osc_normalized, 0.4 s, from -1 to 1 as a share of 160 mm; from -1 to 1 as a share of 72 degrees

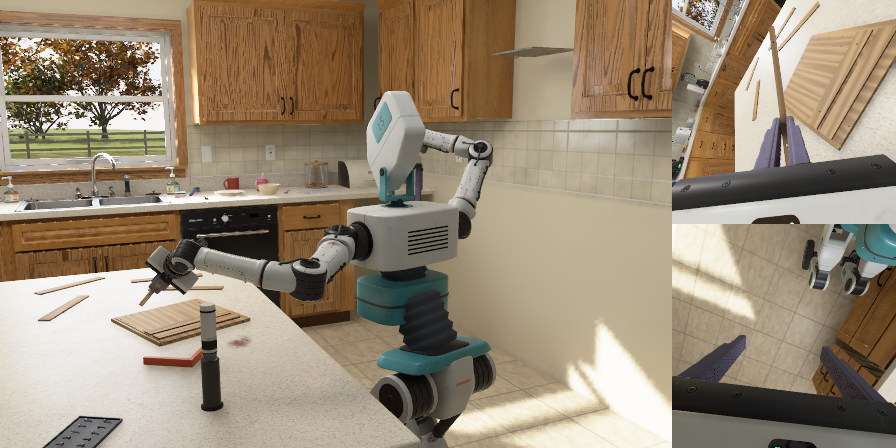R 382 -333 312, 0 0 -100, 1 100 0, 128. L 294 688 165, 87 -1 -49, -38 -62 -68, 10. Base. Camera -1280 1255 594, 79 -59 -16, -60 -80 -1

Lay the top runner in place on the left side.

[0.000, 0.000, 0.000, 0.000, 0.000, 0.000, -1.00, 0.005, -0.193, -0.193, -0.001, 0.228, -0.226, 1.00, 0.000, 0.000, 0.000]
